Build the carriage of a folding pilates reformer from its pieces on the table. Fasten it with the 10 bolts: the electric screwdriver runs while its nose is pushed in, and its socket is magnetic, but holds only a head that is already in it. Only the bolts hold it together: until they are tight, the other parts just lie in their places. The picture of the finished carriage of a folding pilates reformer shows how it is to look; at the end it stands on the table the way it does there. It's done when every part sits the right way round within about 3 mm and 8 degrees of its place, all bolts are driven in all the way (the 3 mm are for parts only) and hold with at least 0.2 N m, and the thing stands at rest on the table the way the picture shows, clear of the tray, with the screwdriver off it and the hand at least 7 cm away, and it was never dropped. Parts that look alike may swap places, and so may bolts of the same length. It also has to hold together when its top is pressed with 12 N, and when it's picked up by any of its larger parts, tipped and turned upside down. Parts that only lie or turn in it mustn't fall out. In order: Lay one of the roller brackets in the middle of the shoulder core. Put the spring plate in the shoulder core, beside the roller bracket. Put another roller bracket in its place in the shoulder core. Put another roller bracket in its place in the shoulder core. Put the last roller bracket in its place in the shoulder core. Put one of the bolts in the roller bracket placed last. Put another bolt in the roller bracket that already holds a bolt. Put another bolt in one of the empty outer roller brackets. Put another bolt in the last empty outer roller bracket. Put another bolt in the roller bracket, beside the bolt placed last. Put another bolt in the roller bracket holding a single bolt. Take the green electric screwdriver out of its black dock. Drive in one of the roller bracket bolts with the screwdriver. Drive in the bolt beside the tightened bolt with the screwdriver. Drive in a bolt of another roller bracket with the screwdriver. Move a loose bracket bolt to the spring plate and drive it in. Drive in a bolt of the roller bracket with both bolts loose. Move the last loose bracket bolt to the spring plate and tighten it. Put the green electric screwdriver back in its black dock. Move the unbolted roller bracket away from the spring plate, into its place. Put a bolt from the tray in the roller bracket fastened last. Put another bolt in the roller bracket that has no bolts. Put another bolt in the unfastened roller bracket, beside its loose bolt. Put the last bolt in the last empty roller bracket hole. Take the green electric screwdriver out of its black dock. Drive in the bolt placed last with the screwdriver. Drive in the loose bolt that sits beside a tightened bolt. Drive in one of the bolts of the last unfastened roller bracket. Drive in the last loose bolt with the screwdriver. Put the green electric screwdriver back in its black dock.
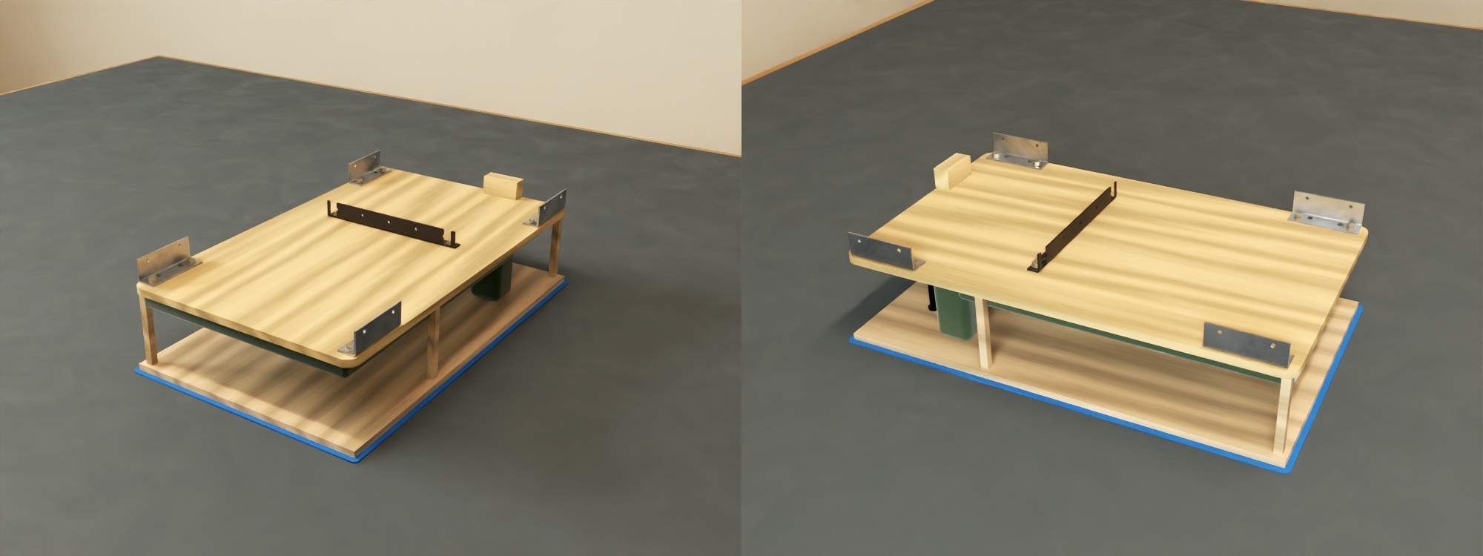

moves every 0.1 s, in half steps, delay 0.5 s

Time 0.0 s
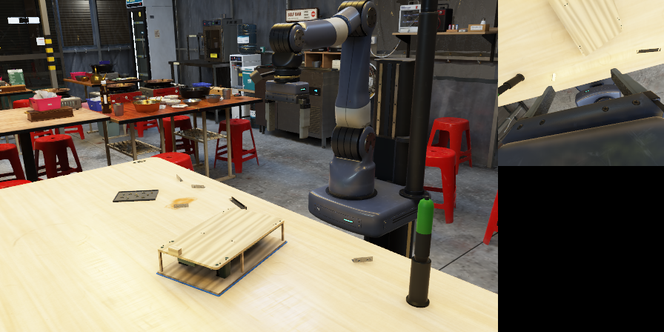C517 R522566534499600499437500578110e578495597

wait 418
R501502501
R507508499500496500500
R514518495500490500492
R523536486500484500500
R531552481500478500485
R543564475500474500500
R551572472500470500492
R556574471499468499500
R557572470499466499492
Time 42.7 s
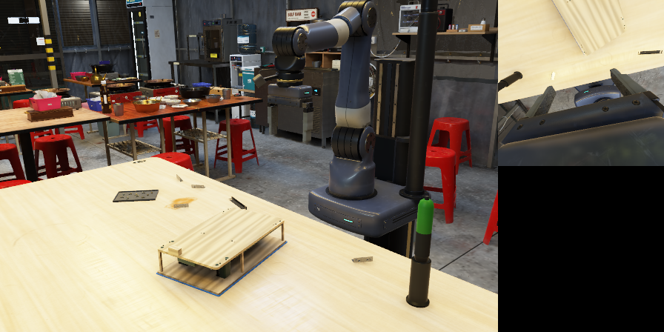C517 R525570532499600499432500573102e578495597

R554570470499468499500
R551570472499468499492
R551574475500468500500
R551574478499468501491
R550574477499468499500
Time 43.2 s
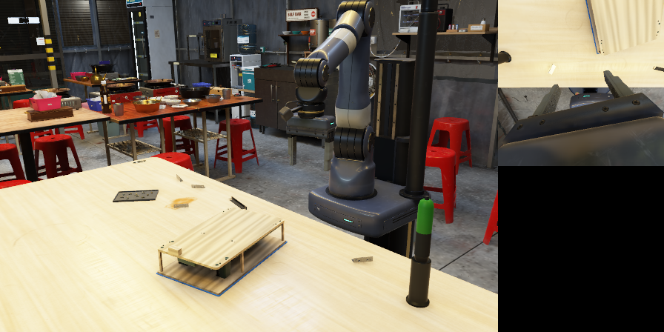C517 R539590524499600499414500551078e576496592

R548572475499468499492
R550574474499468499500
R548572475499468499494
R543566478499472499500
R536556482499476499500
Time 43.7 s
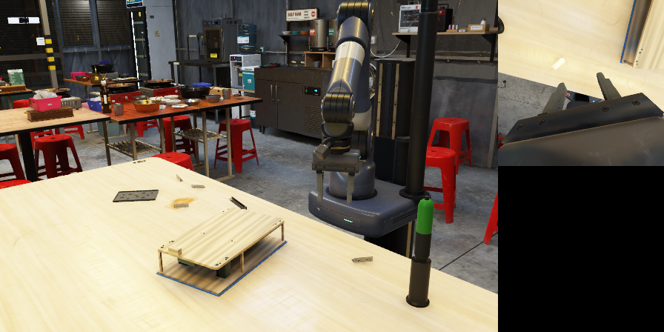C517 R552608518499600499403499525060e573497582

R524542488499482499500
R514532492500490500500
R509518497499496501500
R504510501497498500503
R501504501499500499500
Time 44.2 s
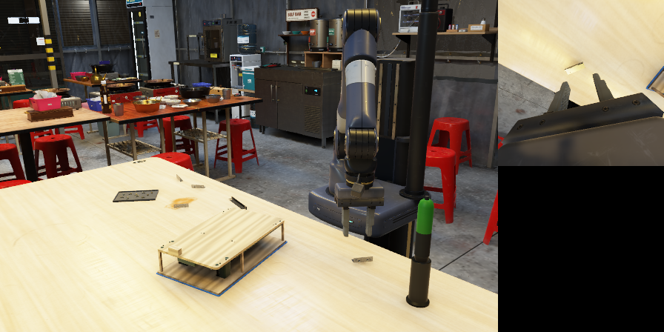C517 R566629510500600499400500494047e573503561

R499500501500502500496
R499498501500500500500
hold
hold
hold
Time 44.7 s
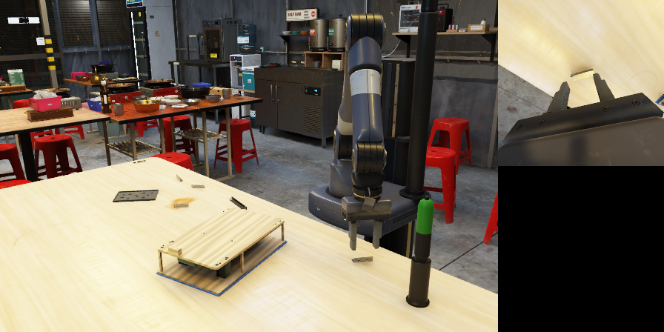C517 R569635509500600498401500489050e574506557

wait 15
R499500501500500500494
R499504499
R500510494500500500488
R497514489
R495518486500500500495
R496516490
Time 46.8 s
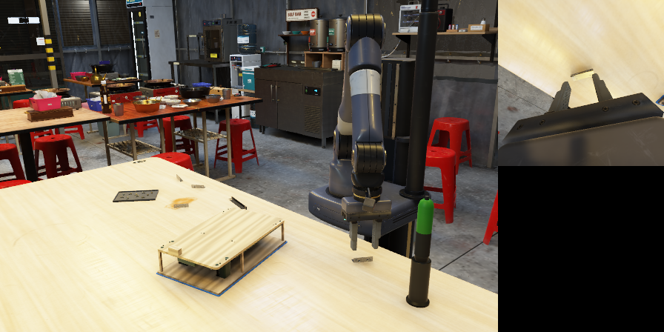C517 R568635509500600499401500489039e574506556

R499512496
R499508499
R500506500
hold
hold
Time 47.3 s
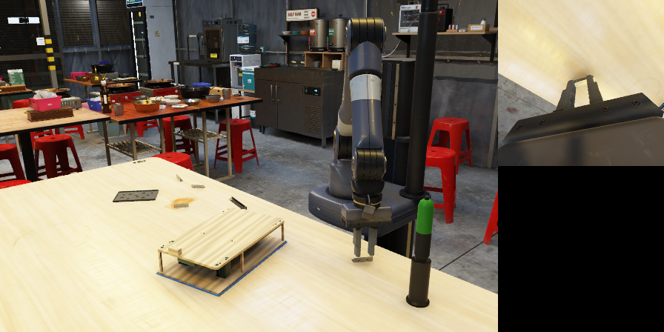C517 R568639506500600499401500489024e573509552

hold
hold
R500502503
hold
hold
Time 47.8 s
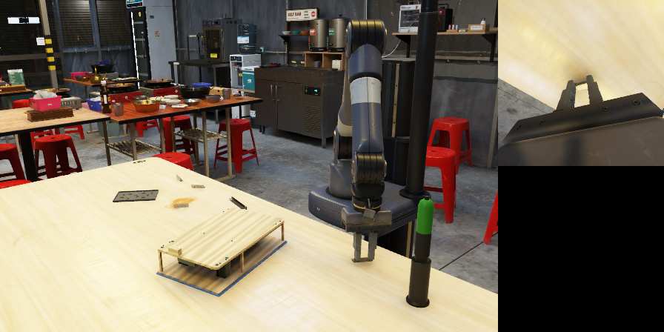C517 R568640505500600499401500489024e573509550

hold
R501502501
R501502499
R501504496
R501504496
R501506496
R501508496
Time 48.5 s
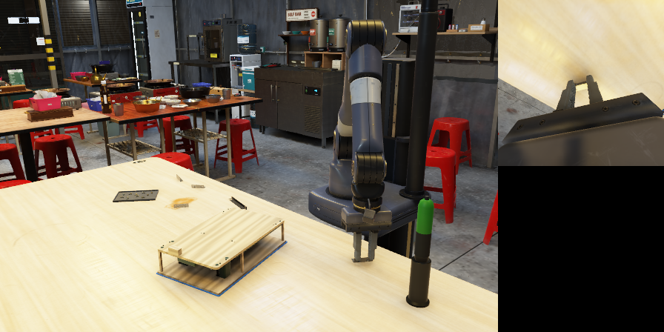C517 R568640505500600499401500489024e573509550

R501506496
R499506496
hold
R499498501500500500503
R500488503
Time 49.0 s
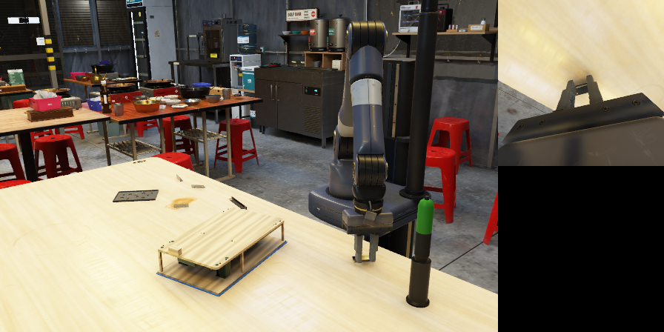C517 R568641504500600499401500489024e573510549

R501482504500500500513
R500484508
R498488510500500500519
R498492510
R497494511499500499513
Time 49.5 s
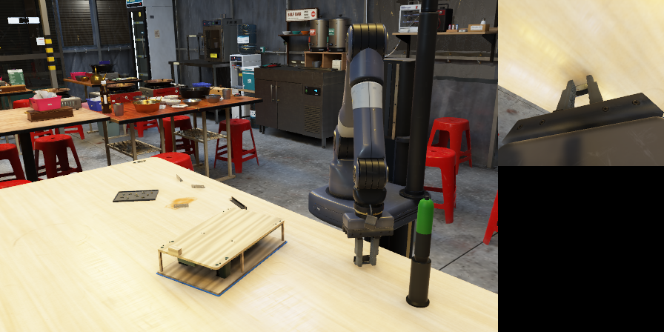C517 R568642503500600499401500489027e573511547

R497494511
R498494507
R499496504
hold
hold
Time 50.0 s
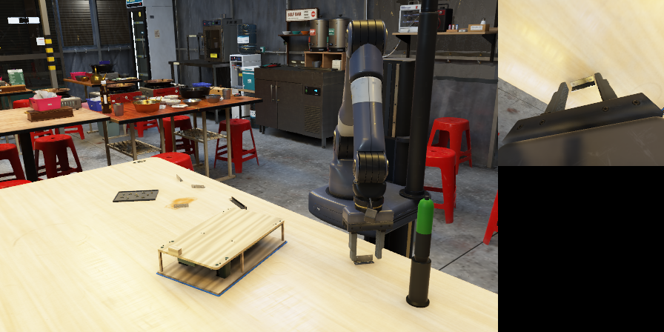C517 R568639504500600499401500489060e573509551

hold
hold
hold
hold
hold
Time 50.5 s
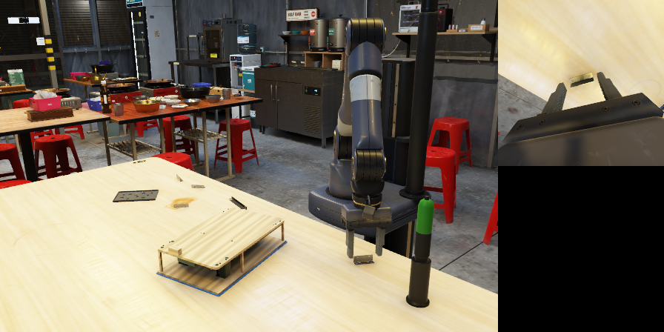C517 R568638506500600499401500489062e573508552

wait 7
R500500503
R499504504
R499510504500498500500
R499516504
R500516503500498500500
R500512503
R500508503
hold
hold
R499498501500500500460
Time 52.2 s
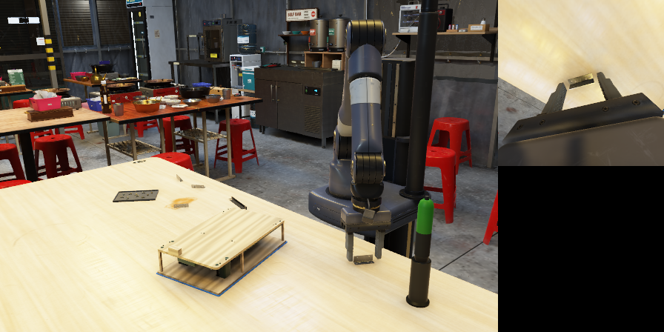C517 R568641506500600499401500488062e573509550

R499498501500500500460
R499500501500500500460
R500500503500500500460
R500500503499500501490
R499500501499500501490
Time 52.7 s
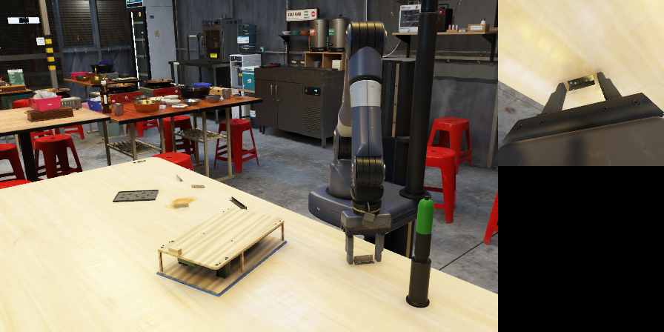C517 R568642506500600499401500488062e573510549

R500500500500500500490
hold
hold
hold
hold
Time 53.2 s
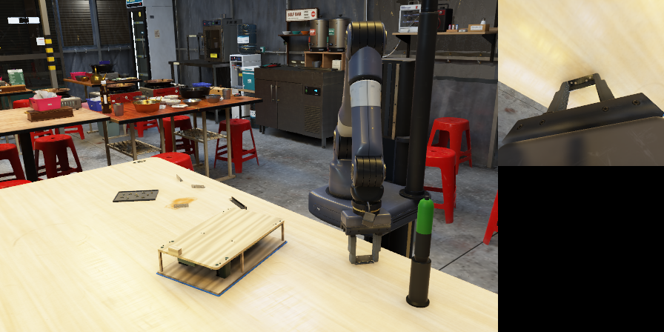C517 R568642506500600498401499488048e573510549

hold
hold
R500500503
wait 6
R500496503
R500494503
R499486501
R497480503
R487474504500496500500
R473472507500492500500
R452470508500486500500
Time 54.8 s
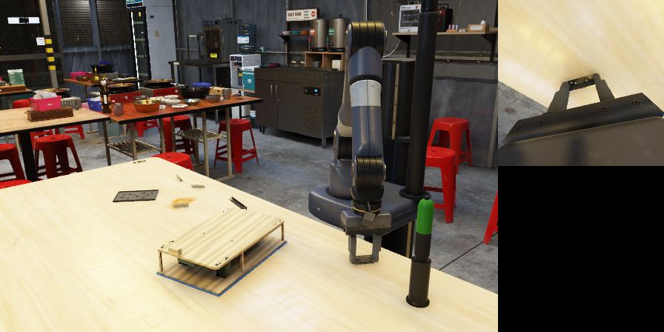C517 R568642506500600499401500488048e573510549

R432470507500480500500
R418470510500474500500
R409474513500472500500
R405476514501470501500
R404478513500470503500
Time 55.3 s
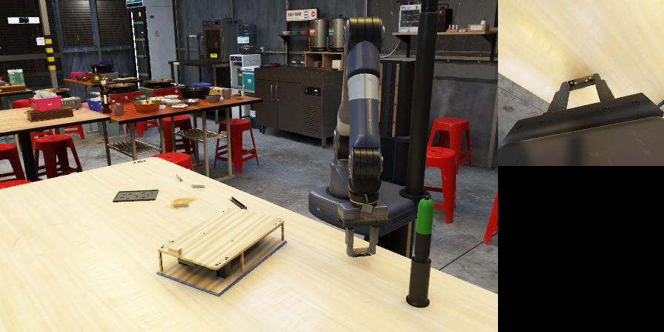C517 R565637507500600499401500485048e572507554

R404476510499470501500
R405476508500470500500
R401476510501468501500
R398478513500470503500
R395476513500470503500
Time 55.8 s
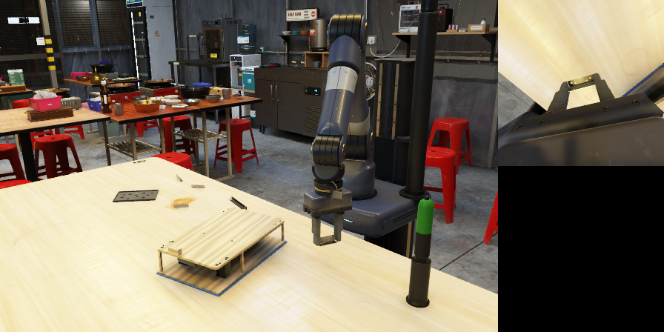C517 R540629510500600499409500459048e561506561

R394472511500470500500
R404474507500472500500
R412480507499474501500
R433490506500478503500
R455496505501486501500
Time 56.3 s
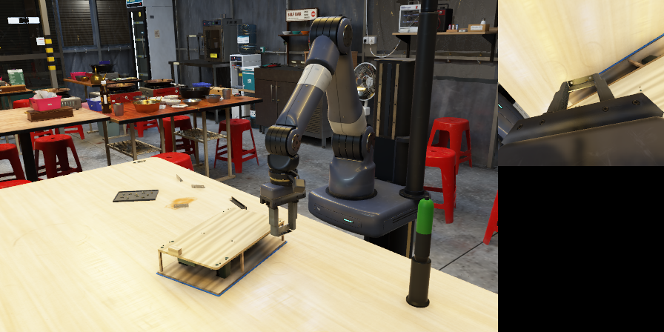C517 R512622513500600499425499434048e550508563

R475502502500492500500
R489504503
R500504503
R503504500
R503502500
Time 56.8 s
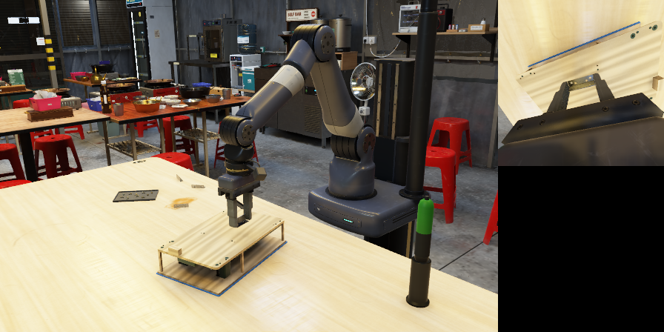C517 R490617515500600499442499419048e541511563

hold
hold
hold
hold
hold
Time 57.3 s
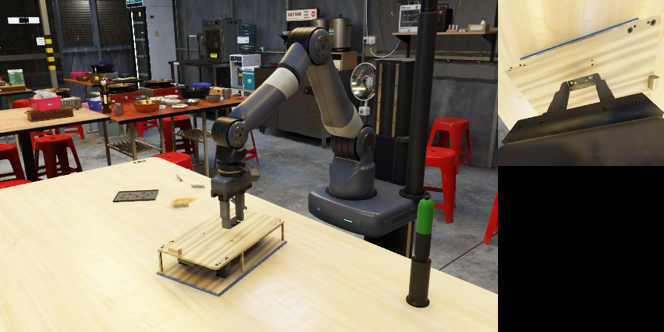C517 R487619515500600499444499417048e539513562

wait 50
R499502504
R497508506
R496516507
R496520507
R497518506
R497514503
R499508501
R500506503
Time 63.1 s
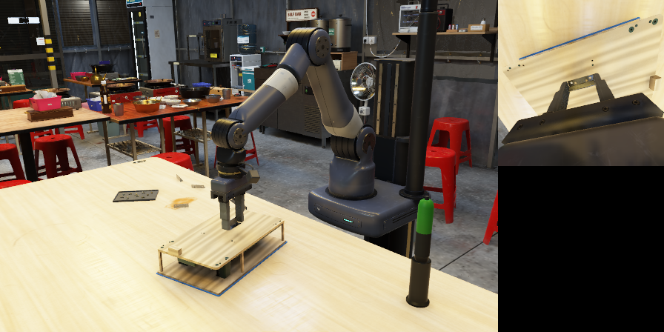C517 R486620515500600499444499417048e539513562

hold
R500502503
hold
hold
hold
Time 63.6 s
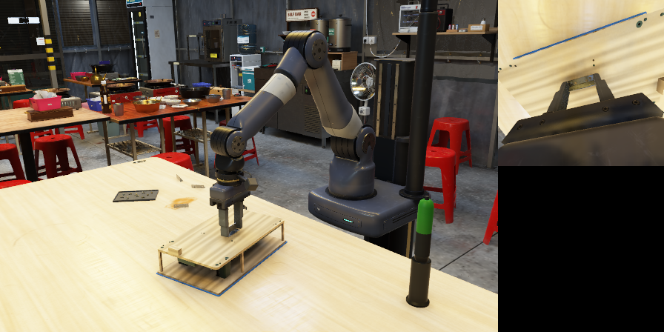C517 R486624516500600499444499417048e536515561

hold
hold
hold
hold
hold
hold
hold
R501498501
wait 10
R501498501
hold
hold
hold
R501498501500500500504
hold
R499496501500500500514
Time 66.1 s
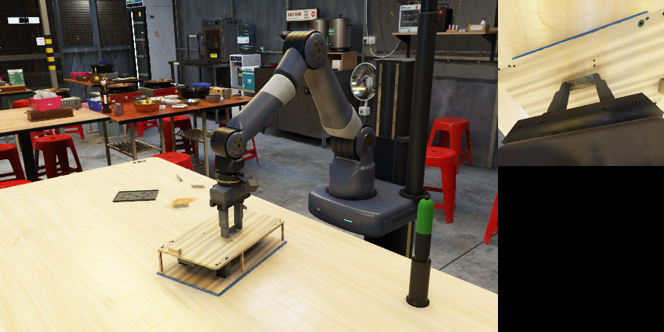C517 R486625516500600499444499417048e536515561

R499498501499500501506
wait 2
R501498501500500500506
hold
R501496501
hold
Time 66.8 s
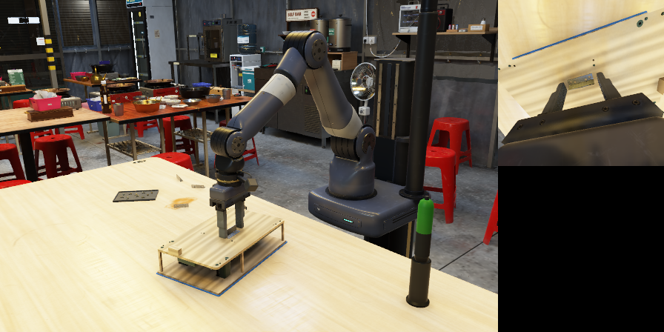C517 R486625516499600499444499417054e536515561

hold
hold
hold
hold
hold
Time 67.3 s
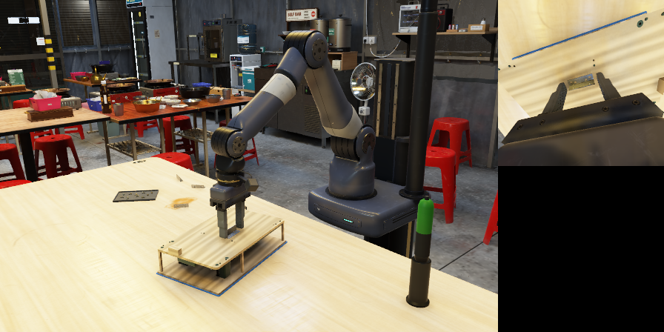C517 R486624516499600499444499417060e537515561

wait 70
R501500501500500500495
R500498500
hold
hold
hold
hold
hold
hold
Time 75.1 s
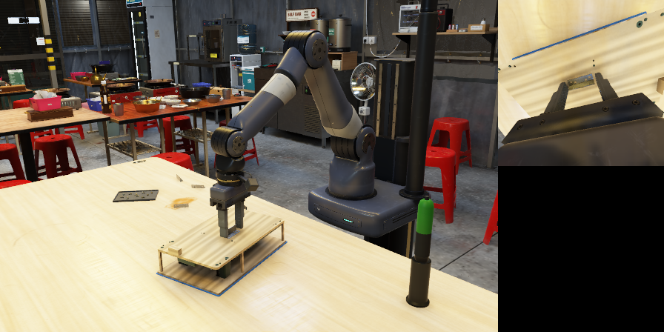C517 R486624516499600499444499417055e537515561

hold
hold
hold
R500500500
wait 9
R501498501500500500492
hold
hold
hold
hold
hold
hold
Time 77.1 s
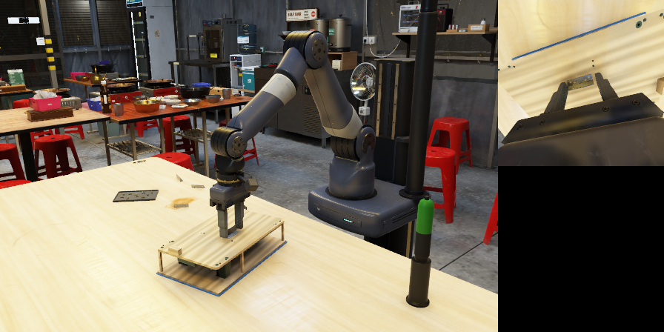C517 R486624516499600499444499417053e537515561

hold
hold
hold
hold
hold
R500500503500500500511
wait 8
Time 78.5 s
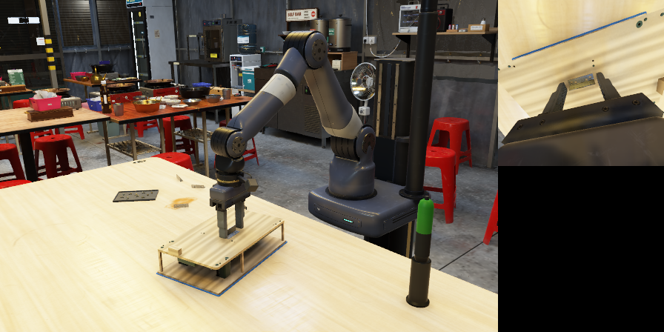C517 R485624516499600499444499417060e536515561

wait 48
R501496501
R501490501
R500482503
R497476503
R498472510500502500500
R501472524500504500500
R504476547500506500503
R502484571500510500500
R500490589500514500493
R503494598500514500500
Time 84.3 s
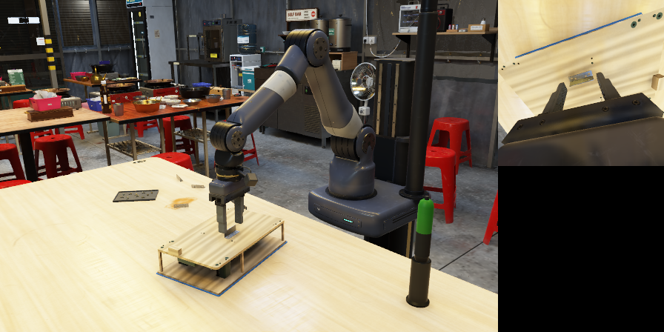C517 R485620517499600499444499417060e538513563

R504496599500514500495
R503498600500516500500
R501500602501516499500
R498498602501516499500
R497498603501516501496
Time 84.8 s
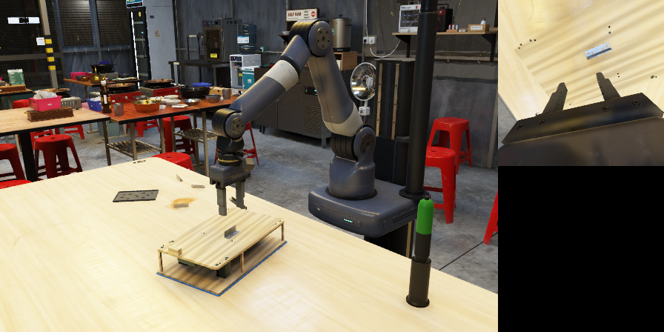C517 R485616534499600499437499423056e541508571

R497500606501516501500
R497502603501514499500
R496500602501514499500
R496498599503516500496
R497496600501516501500
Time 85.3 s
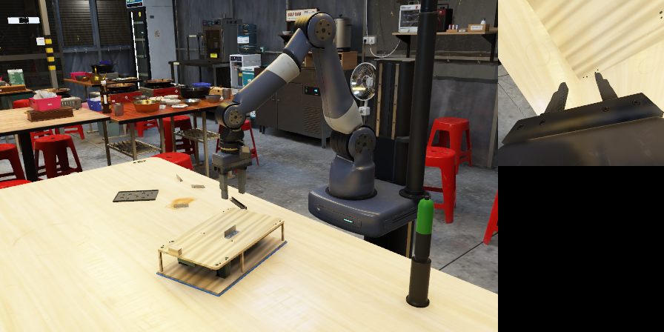C517 R486616565499600499425498434051e546502587

R496498599501514501500
R496502593501514499500
R496516579501512499500
R498532558503510500500
R502550534501506501503
